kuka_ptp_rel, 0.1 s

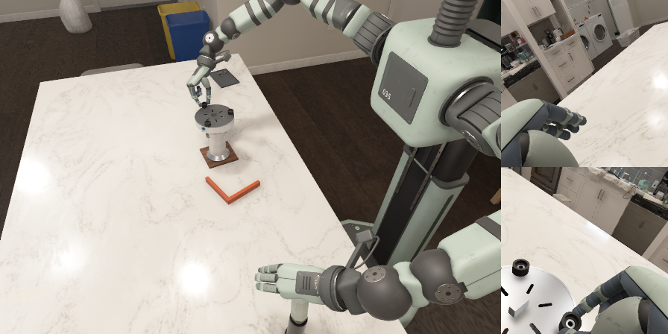R joints 122 56 16 73 -5 -39 -46, 557 -388 961, -10 43 -89, 97 24 1, 8, tips 13 23 104, 13 51 106, 6 37 56, -8 35 50. L joints 141 57 9 94 -5 -30 -51, 539 313 1028, -1 -45 -89, -92 36 -17, 81, tips 13 9 104, 18 -86 105, 4 -88 105, -10 -88 102. Torso joints 765. Base. Camera 691 588 1613, -21 -68 -70, -95 30 -1

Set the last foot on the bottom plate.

R: PTP_REL {A1 -1.18, A2 0.00, A3 0.78, A4 -0.95, A5 -0.42, A6 -0.84, A7 0.56}
R: GRIP(0.0)
